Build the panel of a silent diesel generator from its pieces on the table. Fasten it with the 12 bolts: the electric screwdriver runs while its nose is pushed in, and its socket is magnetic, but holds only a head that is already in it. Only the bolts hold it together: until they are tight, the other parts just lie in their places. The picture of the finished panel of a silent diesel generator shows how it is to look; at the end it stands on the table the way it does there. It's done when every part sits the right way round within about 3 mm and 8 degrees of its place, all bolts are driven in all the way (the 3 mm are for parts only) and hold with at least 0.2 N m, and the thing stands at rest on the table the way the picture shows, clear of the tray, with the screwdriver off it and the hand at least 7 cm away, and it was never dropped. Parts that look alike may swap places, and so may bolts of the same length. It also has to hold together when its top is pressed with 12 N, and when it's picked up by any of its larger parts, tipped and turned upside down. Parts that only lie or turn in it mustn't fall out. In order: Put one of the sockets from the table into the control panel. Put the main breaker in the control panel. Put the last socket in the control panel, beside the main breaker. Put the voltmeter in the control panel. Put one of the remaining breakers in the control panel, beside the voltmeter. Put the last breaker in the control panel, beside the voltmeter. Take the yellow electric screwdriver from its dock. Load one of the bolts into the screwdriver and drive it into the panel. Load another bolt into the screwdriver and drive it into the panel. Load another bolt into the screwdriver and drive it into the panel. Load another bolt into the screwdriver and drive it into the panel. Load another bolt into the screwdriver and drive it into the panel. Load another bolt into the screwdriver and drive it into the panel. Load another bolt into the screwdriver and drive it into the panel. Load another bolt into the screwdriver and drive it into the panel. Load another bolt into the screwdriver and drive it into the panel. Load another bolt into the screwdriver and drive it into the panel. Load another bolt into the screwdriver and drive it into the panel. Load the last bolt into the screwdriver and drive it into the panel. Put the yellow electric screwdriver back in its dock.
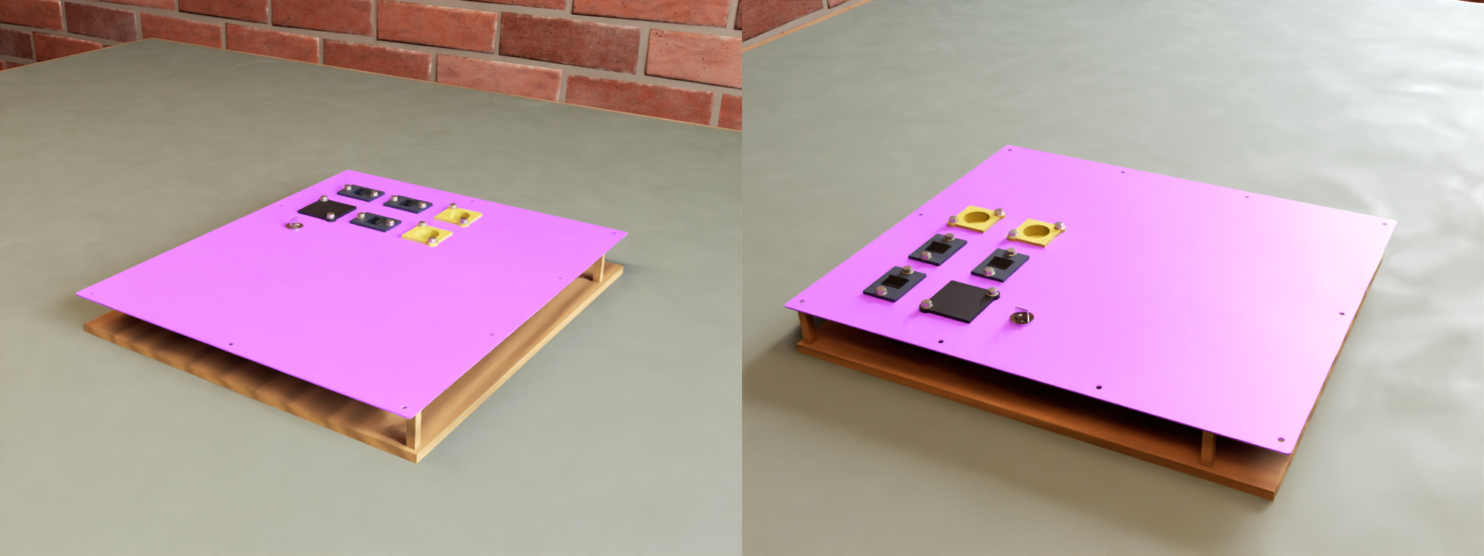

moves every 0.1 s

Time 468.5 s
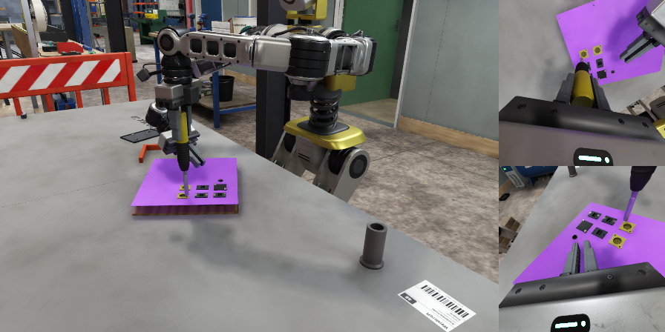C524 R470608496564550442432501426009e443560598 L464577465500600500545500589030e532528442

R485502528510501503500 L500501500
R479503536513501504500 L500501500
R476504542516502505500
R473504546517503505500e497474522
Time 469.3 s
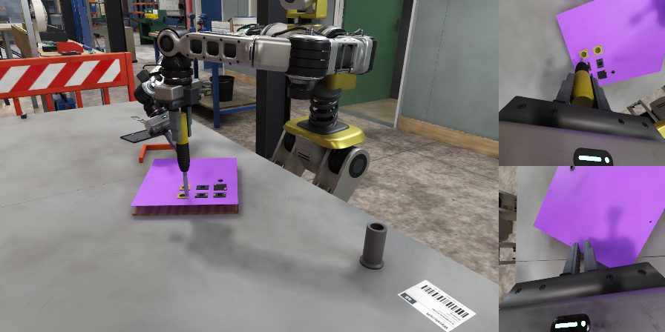C524 R452611529552577464426520436009e442543616 L464578465500600500545500589030e532528442

R473503549517504507500
R472504549516504508500
R472504549516504508500
R472504548515505509500e505488516
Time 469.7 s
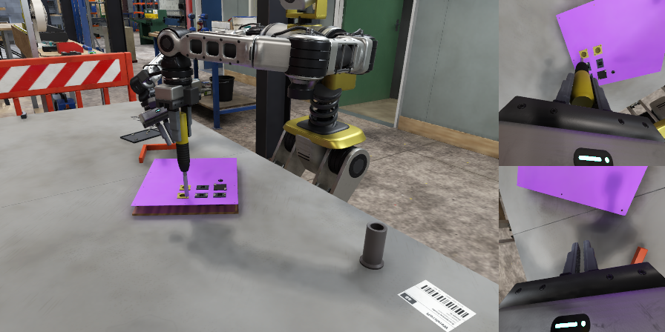C524 R438612553540590483419526448009e444538624 L464578465500600500545500589030e532528442

R472503548515505509500 Le500499500
R472501548515505509500
R472500548515505510500
R473501549515505511500
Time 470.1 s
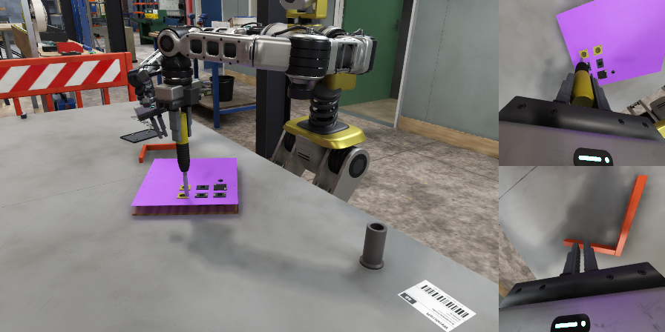C524 R427613574527596501412525460009e447534631 L464578465500600500545500589030e532527442

R472501548514505511500
R471500548513506511500
R470499549513506511500
R471500549513506512500
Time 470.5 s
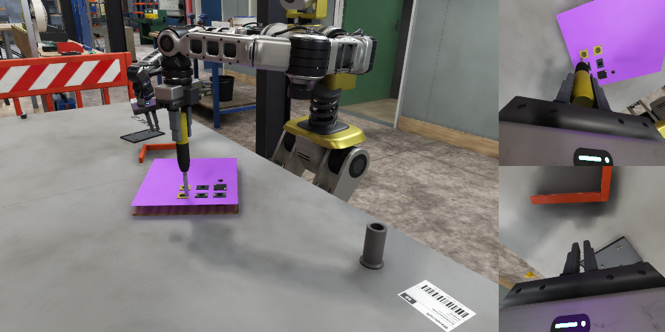C524 R415613595512598518405517472009e450533637 L464578465500600500545500589030e532527442

R472501549513505512500
R474503545512505512500
R477506540510504511500
R482510530507503509500
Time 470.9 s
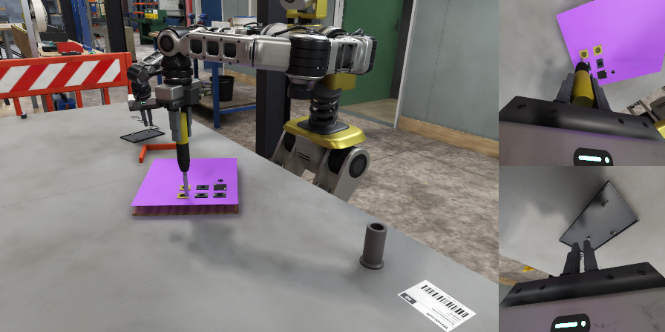C524 R404614614498594534402505481009e453534641 L464578465500600500545500589030e532527442

R488513520505502506500
R493512510503501503500
R498509504
R500505500
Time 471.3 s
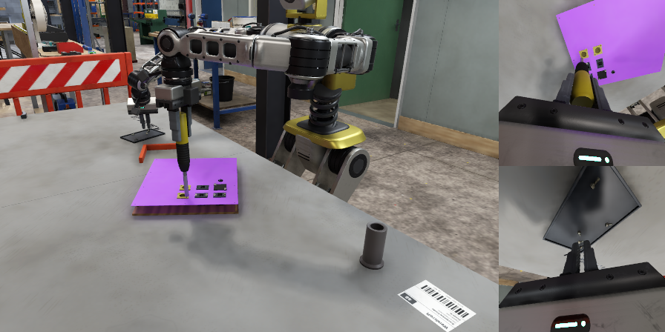C524 R400619620494592539401500483009e453535640 L464578465500600500545500589030e532527442

hold
hold
hold
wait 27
R500501500499501500500 L500500500
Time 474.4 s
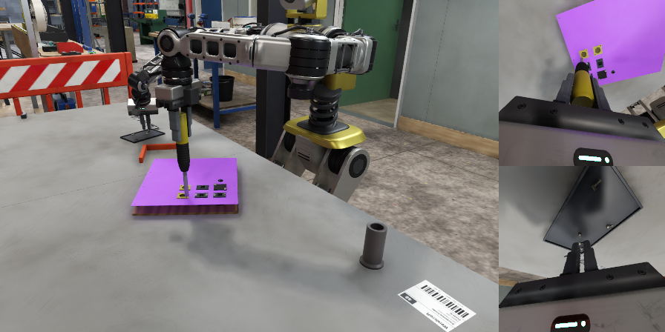C524 R401619619494592539401500483009e453536640 L464578465500600500545500589030e532527442

R500502500496504500500 L500502500
R500504501492507500500 L499503500
R500507501487510500500 L499505501
R500510500486511499500 L499506501
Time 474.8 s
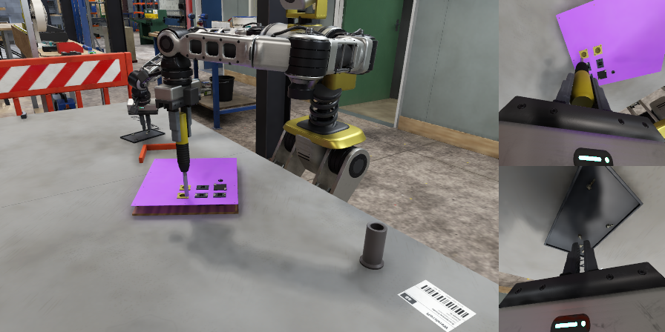C524 R401621620497596529400499493009e454536642 L464578465500600500545500589030e532528442

R500510500488510499500
R500508500491507499500
R500505500
R500503499499501500500 L500504500
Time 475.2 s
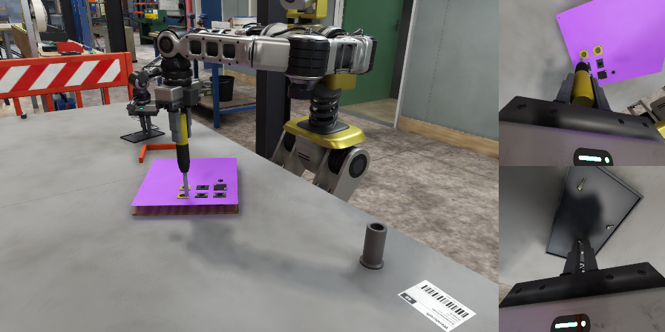C524 R401625620501599516400500503009e455537644 L464579465501600499545500589030e531528442

R500501499
R500501499500500500491
L499505500
hold
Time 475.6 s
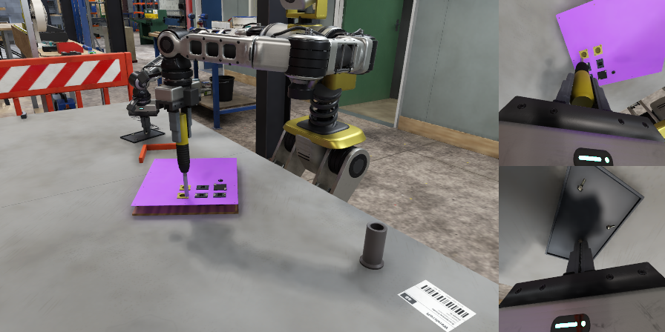C524 R401625619500599516400500504001e455537644 L464579465500600499545500589030e532528442

R500501500
hold
L500504500
R500499500
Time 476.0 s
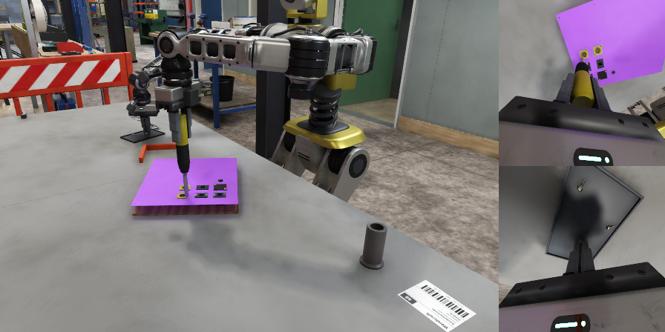C524 R401625619500599516400500504002e455537644 L464579465500600499545500589030e532528442

R500495500 L500504499
R500488498
R501479496499500499500
R504475490497499498500 L500504500
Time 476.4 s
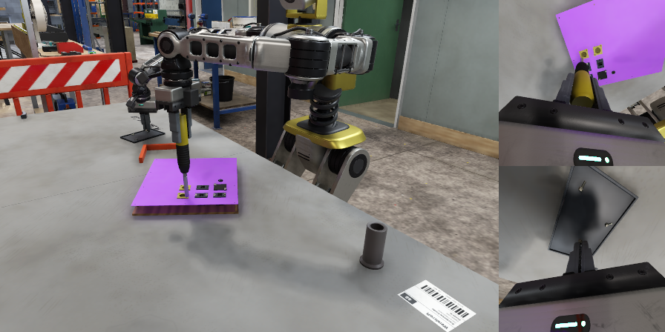C524 R401621619500599516400500503002e457536645 L464579465500600500545500589030e532528442

R509477479495498495500
R514484467492497493500
R519492456489496491500e494496493
R523497450487495491500
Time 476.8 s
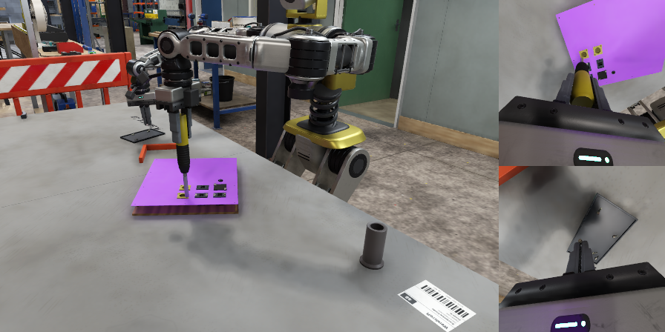C524 R405613609507600507400507500002e456534645 L464579465500600500545500589030e532528442

R524498446486495491500 L500505500
R524499446485495490500
R524498445484495490500
R524498444484495491500e490502485 L499505500
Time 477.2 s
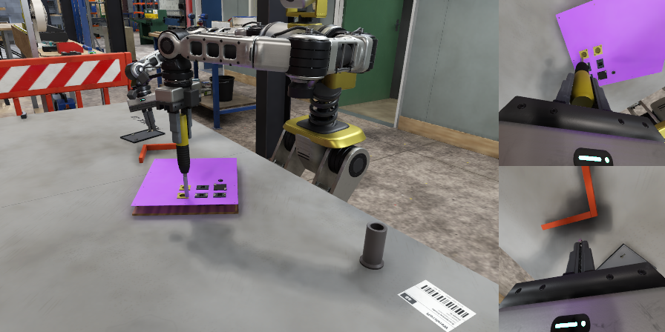C524 R415612586521597487403520489002e452535640 L464579465500600500545500589030e532528442

R524498445484495492500
R523499446484496492500
R523500446484496492500
R523498446484496493500e490508481
